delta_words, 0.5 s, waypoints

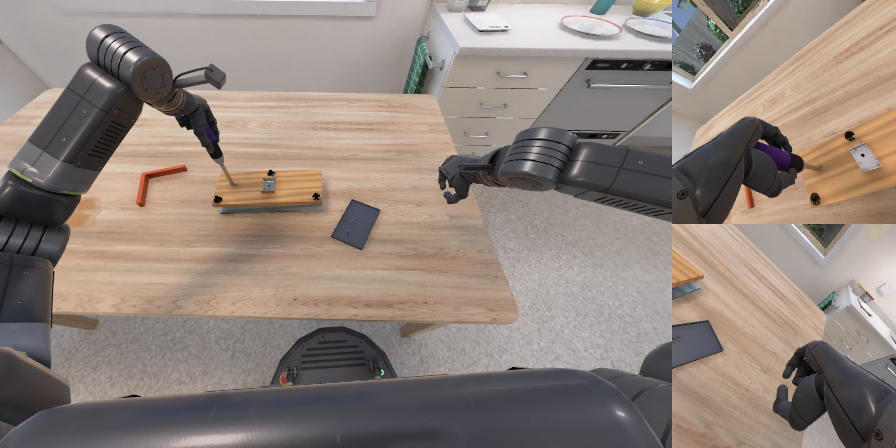R 261 417 350, 0 100 0, -6 0 100, 2, tips 18 34 107, 18 60 108, 7 43 74, -10 40 66, -21 39 60. L -299 355 457, -2 100 -7, 19 -6 -98, 23, tips 15 -28 124, 24 -64 125, 6 -66 124, -10 -43 56, -22 -42 50. Base. Head -3 53. Camera 560, 0 85 53, 100 0 0

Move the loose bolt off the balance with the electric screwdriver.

R right 0 open 1t500501500i499501500m500500499r500500500l500500500 L right 3 up 2 near 24 tipright 1 close 15t502479493i499510497m500511495r500500500l500500500 B500501500
